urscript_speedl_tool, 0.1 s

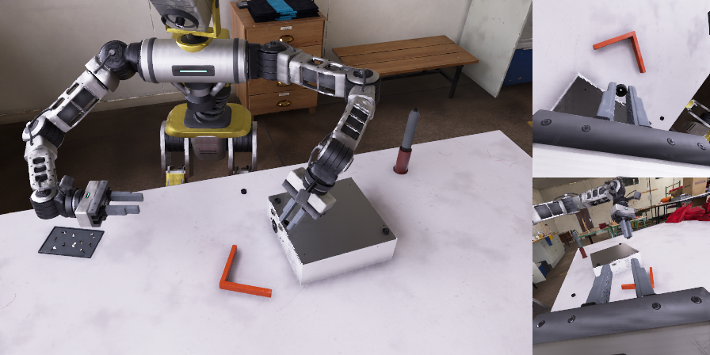R -304 734 766, 100 0 -1, -1 0 -100, 30. L 52 762 738, -45 89 -3, -66 -31 69, 17. Base. Camera 1710, 0 65 76, 100 0 0

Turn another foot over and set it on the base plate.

speedl(in_tool([-0.005, 0.005, -0.011, 0.00, 0.00, 0.00]), a=5) # right
rq_move(185) # right
speedl(in_tool([-0.062, -0.134, 0.100, 0.89, -0.69, -0.83]), a=5) # left
rq_move(235) # left
set_base([0.000, 0.000, 0.00])
